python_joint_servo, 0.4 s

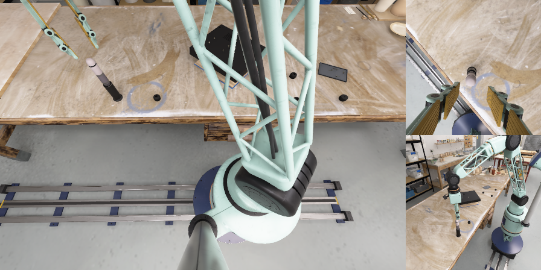R joints -27 25 97 0 59 10, 679 337 289, -2 -1 -100, 31 -95 1, 64. Torso joints 6. Base. Head -26 65. Camera 34 184 652, 38 -19 -91, -44 -90 0
arm.servo_j([-0.479, 0.444, 1.694, -0.005, 1.032, 0.169])
arm.gripper.move(0.064)
torso.move(0.006)
base.move(0.000, 0.000, 0.000)
head.move(-0.454, 1.135)

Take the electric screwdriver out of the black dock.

arm.servo_j([-0.491, 0.441, 1.706, -0.004, 0.998, 0.154])
